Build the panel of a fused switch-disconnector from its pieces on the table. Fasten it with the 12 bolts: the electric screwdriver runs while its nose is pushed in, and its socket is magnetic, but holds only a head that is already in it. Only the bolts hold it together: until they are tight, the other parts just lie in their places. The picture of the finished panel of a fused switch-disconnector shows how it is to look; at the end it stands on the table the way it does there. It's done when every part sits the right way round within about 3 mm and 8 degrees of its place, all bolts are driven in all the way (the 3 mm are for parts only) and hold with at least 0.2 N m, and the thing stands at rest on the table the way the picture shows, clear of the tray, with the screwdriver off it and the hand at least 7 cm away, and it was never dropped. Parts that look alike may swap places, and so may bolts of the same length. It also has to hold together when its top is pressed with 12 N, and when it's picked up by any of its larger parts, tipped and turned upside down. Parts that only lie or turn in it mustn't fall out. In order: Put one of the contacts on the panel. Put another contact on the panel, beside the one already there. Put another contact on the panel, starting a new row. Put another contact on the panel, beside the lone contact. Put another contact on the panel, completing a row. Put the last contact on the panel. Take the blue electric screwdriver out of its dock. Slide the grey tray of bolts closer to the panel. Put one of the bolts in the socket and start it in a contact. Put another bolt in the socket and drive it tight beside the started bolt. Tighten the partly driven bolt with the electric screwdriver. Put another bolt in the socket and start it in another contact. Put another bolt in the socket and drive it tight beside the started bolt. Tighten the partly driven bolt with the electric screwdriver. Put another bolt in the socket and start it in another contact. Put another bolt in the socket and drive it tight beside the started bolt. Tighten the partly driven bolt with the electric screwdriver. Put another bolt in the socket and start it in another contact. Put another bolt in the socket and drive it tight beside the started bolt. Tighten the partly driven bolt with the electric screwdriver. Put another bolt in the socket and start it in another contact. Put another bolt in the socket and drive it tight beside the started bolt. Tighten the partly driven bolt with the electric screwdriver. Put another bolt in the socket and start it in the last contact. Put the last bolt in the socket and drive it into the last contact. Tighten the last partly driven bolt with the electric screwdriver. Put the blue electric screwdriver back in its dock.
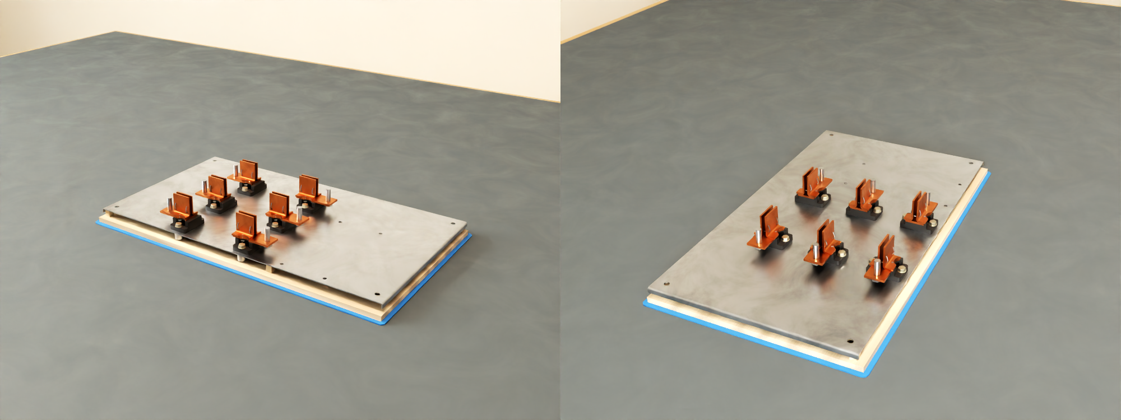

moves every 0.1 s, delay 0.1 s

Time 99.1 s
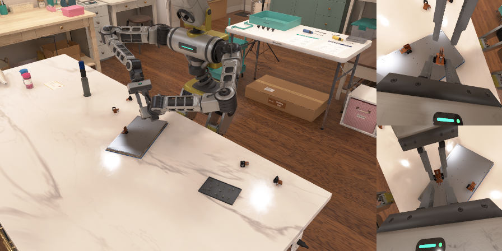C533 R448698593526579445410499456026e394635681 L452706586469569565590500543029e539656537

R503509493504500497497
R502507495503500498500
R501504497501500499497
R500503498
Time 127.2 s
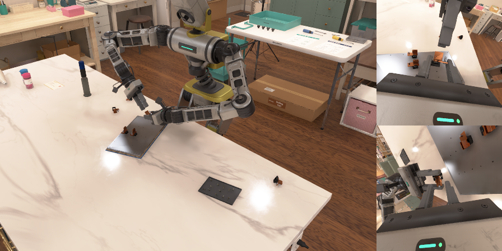C533 R449697591551572453447570548029e395643683 L451705588431535563567499574035e557663538

L499501501
hold
hold
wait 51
R500500500500500500492
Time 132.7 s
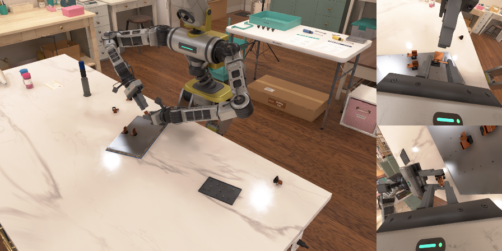C533 R449697591551572453447570548026e395643683 L451705589431535563567500574035e556664539

R501504498500498502500
R503508496500495505497
R504509496501495504500
R503505497500497502496
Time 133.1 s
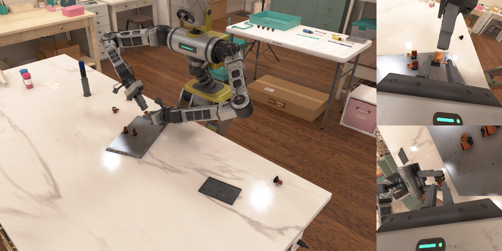C533 R449699590550573454443568546015e395644680 L451705589431535563567500574035e556664539

R501503499
R501502499500500500500
hold
R500501499
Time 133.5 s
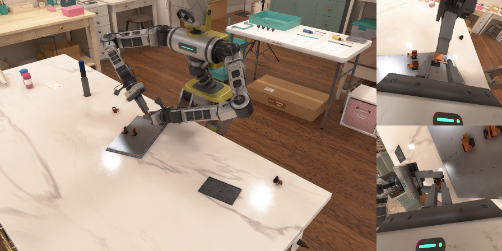C533 R450700589550574456441567545011e395644678 L451705589431535563567500574035e556664539

R500501499500500500495
hold
hold
hold
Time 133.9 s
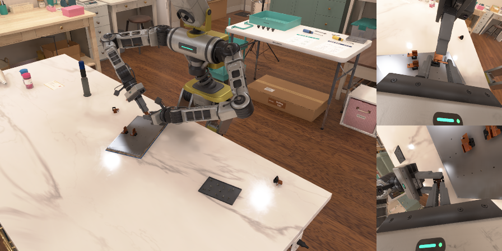C533 R450701589550575456441567545006e395644678 L451705589431535563567500574035e556664539

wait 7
L500500500500500500518
hold
hold
hold
hold
hold
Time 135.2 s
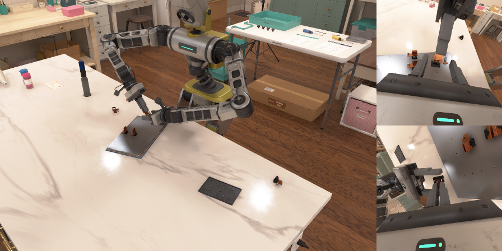C533 R450701589550574456441567545005e395644678 L451705589431535563567500574053e556664539

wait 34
R499498501 L502499498
R496494504 L508496493
R491493508502499503500e499490506 L517494486501499499500
R484499514507495510500 L527492478503497495500
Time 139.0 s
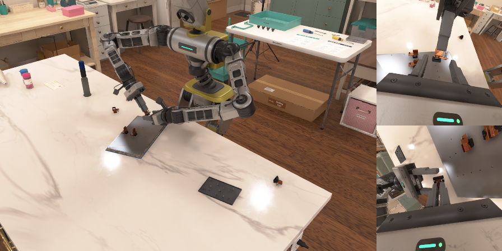C533 R449699590550575456440566545005e395644679 L453704587431535563567500574053e558663538

R478507519512491518500 L535494470506493489505
R474515523516488525500 L541500466511487481500e539470500
R473521524518486528500 L544505466514482474500
R472525522519485529500 L545505467516480471500
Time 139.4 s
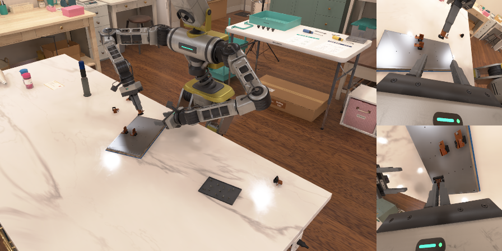C533 R439703598530593477419537545005e395637677 L469703574430543557553477582058e573655539

R474527518517487526500e505489467 L545505469516480470500
R483528511511492517500 L544505471516480471500e531479512
R492527505505496509500e503506484 L543505472515479471500
R497521502 L544507473515477472500e529492516
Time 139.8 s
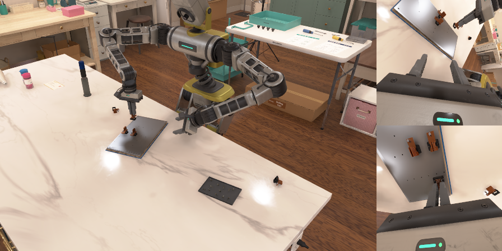C533 R430715605501600499406502535005e396634665 L489705561436559549510443581058e587642543

R499510499e501502496 L545506470514476473500
R500506501 L546509469513475474500e526499518
R500500499e500498499 L545506467512473475500
L546507468511472475500e522502519
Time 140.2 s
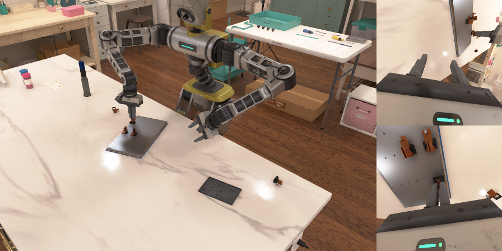C533 R430720605500600499406500534005e397636663 L508708549445573541458433562058e598638550

L546503469510471476500
L547506470509470477500
L546504468508469479500
L546505467507468479500
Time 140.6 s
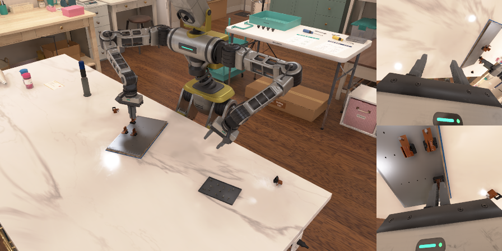C533 R430719604500600499406500534005e397637663 L529710536456584531418448523058e607638558

L546505466506467480500
L547506466505466482500
L547507466504466483500
L547506467502465484500
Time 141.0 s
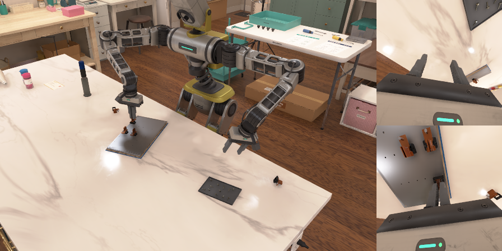C533 R430719605500600499406500534005e397637663 L549712522468593520407473474058e611637562

L546505468501465485500e503501504
Re500497498 L546505468500464486500
L546505467499463486500e499501499
L547505467498463486500
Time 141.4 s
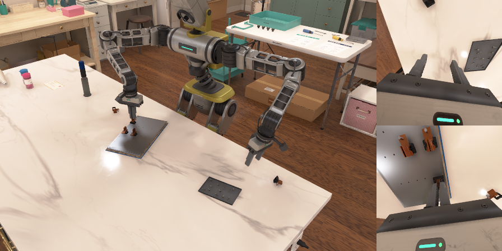C533 R430719605500600499406500534005e397636663 L569714508481598508430492429058e612636564

L546506469498465487500
L541507473498469488500
L531509479498476491500
L515510489499487495500
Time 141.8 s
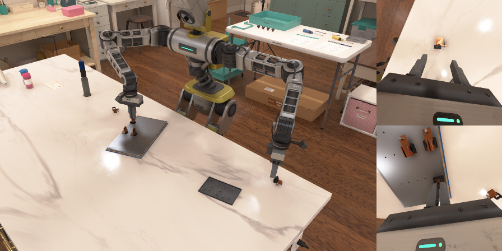C533 R430719605500600499406500534005e397637663 L588717496497600501472500404058e610637561

L503509496
L499506500500499499500
hold
hold
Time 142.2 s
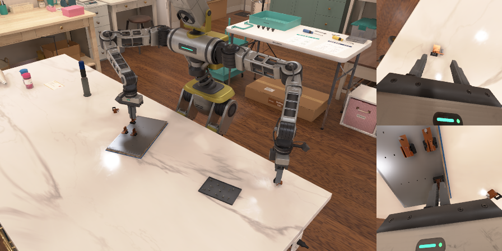C533 R430719605500600499406500534005e397637663 L590720494500600500479501402058e608638559

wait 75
L500500500500500500494
R499501498 L502506501
R499503496 L506516504500501500490
R499504495 L506523504
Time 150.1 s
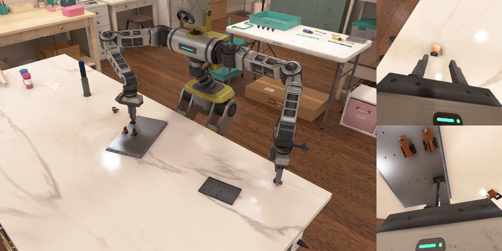C533 R430719604500600499406500534005e397637663 L591721495500600500479500402052e608638559

R499503496 L503523503500500500493
R499502498499500500500 L499517501
R499502499 L499510500500500500489
R499503500 L499504500
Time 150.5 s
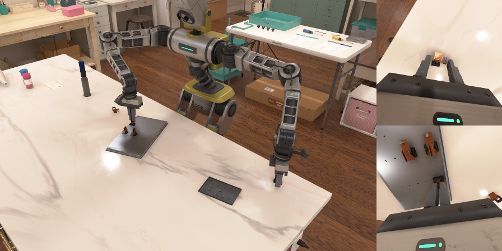C533 R429721603500600499406500534005e397638662 L592730496500600500478500402041e606639557

R500502500
R500501500
R500502500500500500515 L500502501500500500494
R500502500500500500508
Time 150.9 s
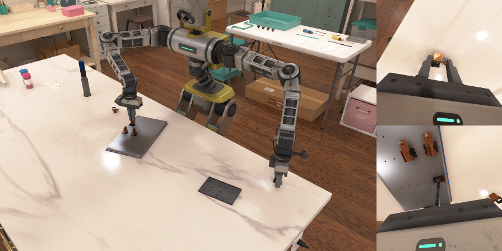C533 R429721603500600498406500534005e397638662 L592731496500600500478500402035e605639556

R500502500500500500514
hold
hold
hold
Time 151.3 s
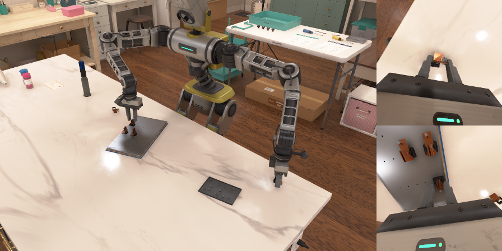C533 R429722603500600498406500534024e397638662 L592730496500600500478500402035e606639557

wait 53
R500499499 L500502500
R499494499 L499498500
R500487498500501499500 L499493500
R506480497494504490500 L496482502500503501500
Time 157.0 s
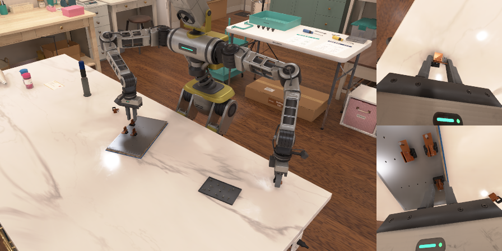C533 R429720602500600498406500534024e397638662 L592730496500600500478500402035e606639557

R514476495488507480500 L491475506500508502500
R518474493483510473500 L476478517501518505500
R519475491481512469500 L461487526501528508500
R518474490480513468500 L453493531502534510500
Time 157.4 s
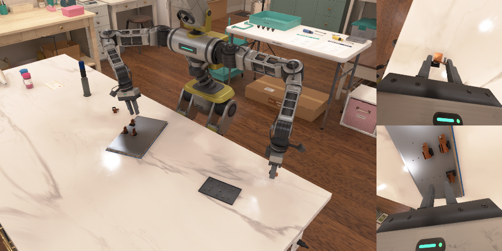C533 R435710600529593479416535541024e395639674 L584721500495600501460499408035e609637561

R518473490480512468500 L453494533502535510500
R519475488481511469500 L453494532501535510500
R519481486483511473500 L454494531501535510500
R516492486489507483500 L454494531501534511500e498505498
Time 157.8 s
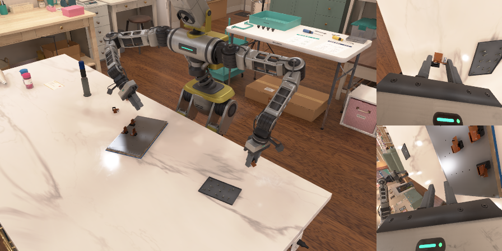C533 R443699595559562449450578537024e396647691 L564719514483598508420491440035e611635563

R513503489496503493500e501509494 L455494531500534511500
R509505493 L455493530498534512500e496504494
L454492529497533513500
L455493530497532514500
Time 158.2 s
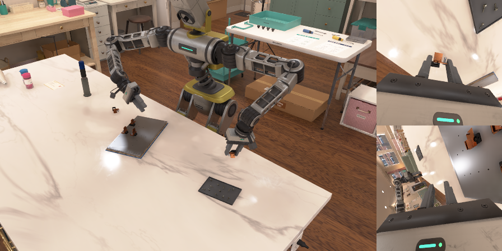C533 R448699592563552443461585535024e396652691 L544716527474595517404476487035e610636561

L454493530496532515500
L455493529495532516500
L456492529494532516500
L456492529493531517500e484502485
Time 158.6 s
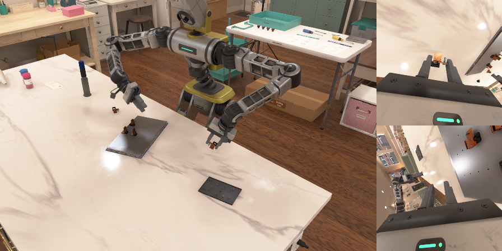C533 R448699592563552443461585535024e396653691 L524713539463589526417456534035e606639557

L455492530493530518500
L455492530492529518500
L455491530491529519500e476506482
L455491530490528519500
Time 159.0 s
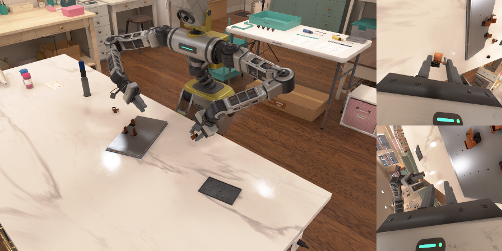C533 R448699592563552443461585535024e397652691 L505709552455582534454446570035e598641549

L456492530489527520500
L457494531488527521500
L456494530488526522500e467510485
L455493530488525522500
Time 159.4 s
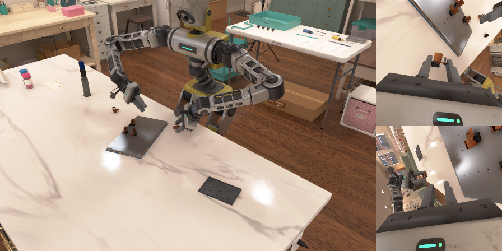C533 R448699592563552443461585535024e397652691 L485706565447574541503453588035e586645542

L455492530487525523500
L456492530487525523500
L458493529488524523500
L461497529489521520500
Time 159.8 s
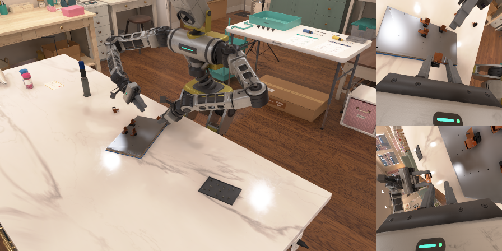C533 R448699592563552443461585535024e396652691 L466703577441564549548479585035e569650536

R500500500500500499505 L465501527491517516500
L474505520495510510500
R500500500500500500497 L484507511e481505501
L493505505
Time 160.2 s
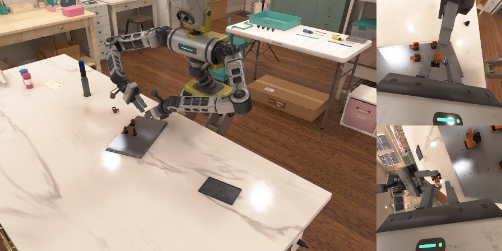C533 R447699592563552443461586535028e397653691 L452704587440558555567500574035e554657536

hold
hold
hold
hold
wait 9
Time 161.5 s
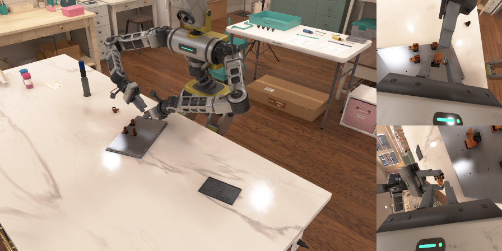C533 R448699592563552443461585535026e397653691 L451705588440558555567499574035e552657536

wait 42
R501501499500500500493
R504505496500500498500
R507507494501500497489
R506505494
R503503496500500500496
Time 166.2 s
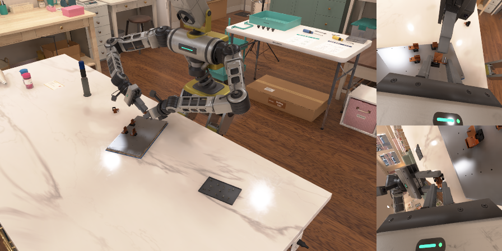C533 R450701590565551443463586535015e397654689 L451705588440558555567499574035e552657536

R501502498
R501501499
R501500499
R501500499
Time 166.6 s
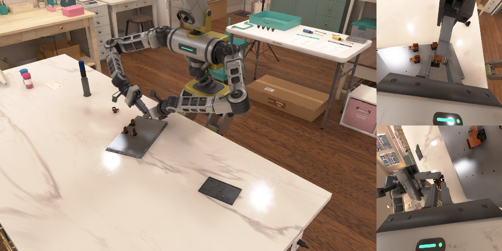C533 R450702589565551443463586535011e397655688 L451705588440558555567499574035e552657536

hold
R500500500500500500503
R500500500500500500495
hold
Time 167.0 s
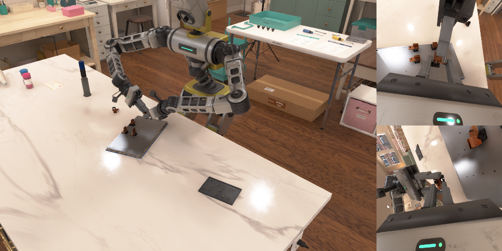C533 R450702589565551443463586535012e397655687 L451705588440558555567499574035e552657536

L500501500
hold
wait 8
L500500500499500500518
hold
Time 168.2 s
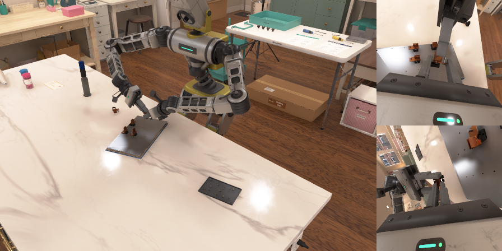C533 R450702589564551443463586535006e397655687 L451705588440558555567499574035e552658536

L499500500
hold
hold
hold
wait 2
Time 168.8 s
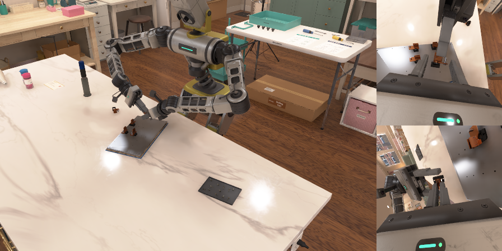C533 R450702589565551443463586535006e397655687 L451705588440558555567500574053e551657536

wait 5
R498498502
R495495506
R493495510503498505500
R491499513508495513500
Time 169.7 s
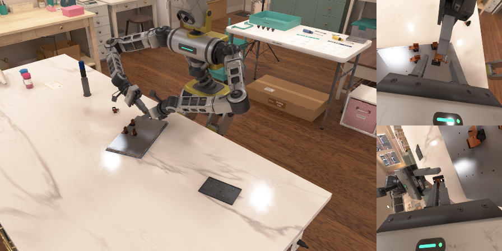C533 R449701590564551443463586535005e397654689 L451705588440558555567500574053e551657536

R491506513513491521500
R493511512516489526500e495467471
R494514511518488530500
R493515510519488531500
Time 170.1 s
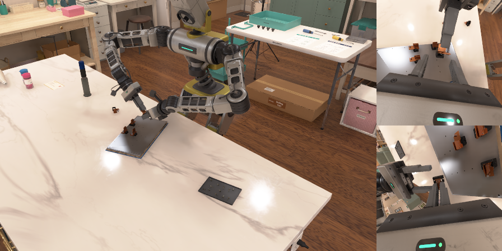C533 R446703595552575460437566542005e395643684 L451705588440558555567500574053e551657536

R493516510519488531500
R493516510518488531500
R494519509515490526500e513485452
R496523505510493516500
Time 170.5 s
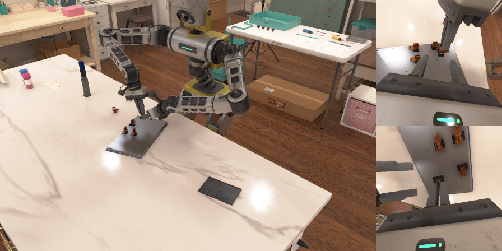C533 R443709600515598490410518539005e397632663 L451705588440558555567500574053e551657536

R498523502505496508500
R499517501
R500509500
hold
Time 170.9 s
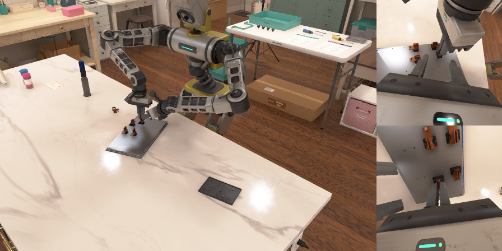C533 R442718601499600500406499534005e401633652 L451705588440558555567500574053e551657536

R501501500
hold
R500500500
hold
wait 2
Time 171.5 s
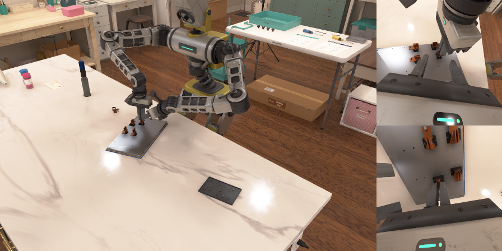C533 R442719601500600500406500534005e401634652 L451705588440558555567500574053e551657536

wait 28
R499501498 L505496497
R499503496 L510491492
R499504495 L519490482495500495500
R498504495 L527493474488500488500
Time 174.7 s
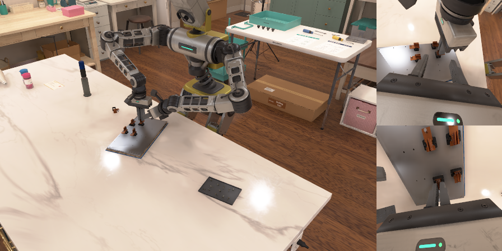C533 R441720600500600500406500534005e401634652 L453703586440558555567500574053e554656536

R498503497 L528500474484500482500
R499503499 L524507479483500480500
L515508487487500486500
R500502500
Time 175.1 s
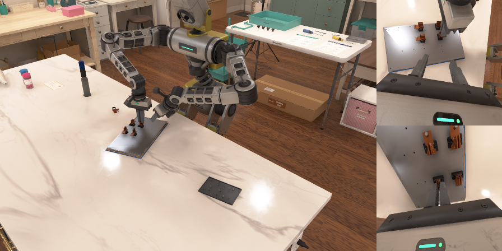C533 R441721599500600500406500534005e401635651 L465702576455580541567500574053e557645534

R500502500 L501501499
R500502500500501500515
R500501500500501500507
R500501500500500500500
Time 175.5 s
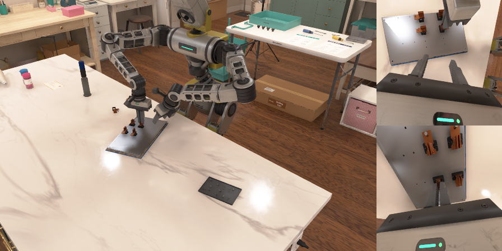C533 R441722599500600499406500534013e401636651 L466703575459584536567500574053e556644534

hold
R500500501500500500511
hold
hold
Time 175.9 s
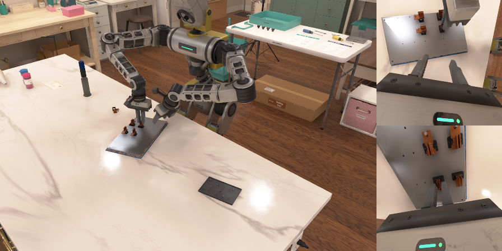C533 R441722599500600499406500534014e401636651 L466703575459584536567500574053e556644534

hold
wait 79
R499498500
R499492499
R496487503500498500500
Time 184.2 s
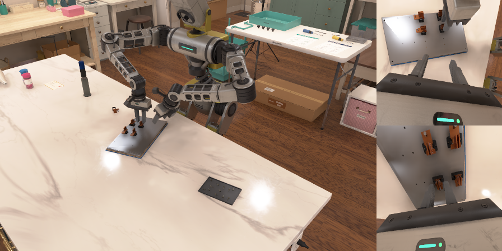C533 R441721599500600500406500534023e401636651 L466703575459584536567500574053e556644534

R487487514500494500500
R477490526500490500512e489489533
R469496535500487500500
R465500538500486500522
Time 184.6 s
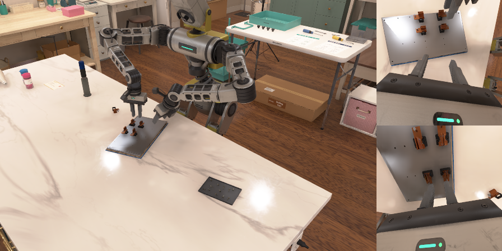C533 R433716606500600499403500524036e398632659 L466703575459584536567500574053e556644534

R464502537500485500500
R465502535501485500511
R465501535501485500500
R465500536500485500500
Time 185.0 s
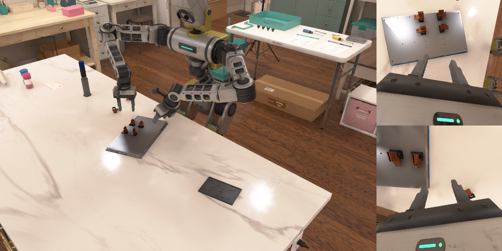C533 R418717622500600499400500502058e395631681 L466703575459584536567500574053e556644534

R466501536500485501500e507508548
R468502534501486501500
R472504531501487500500
R478505524500490500500
